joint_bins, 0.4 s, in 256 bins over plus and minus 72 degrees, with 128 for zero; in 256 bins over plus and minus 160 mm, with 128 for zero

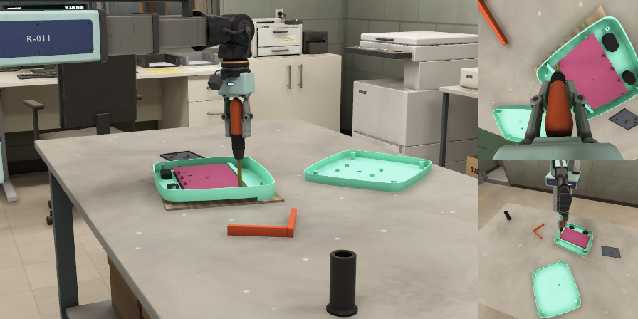R joints -18 89 109 109 -3 -89 -21, 692 195 165, 1 -4 -100, -64 77 -4, 30. Torso joints 675. Base. Camera 56 -1239 473, 40 89 -23, 91 -41 -1

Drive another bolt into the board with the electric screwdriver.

130 128 131 131 132 126 105 53 128 128 128 128
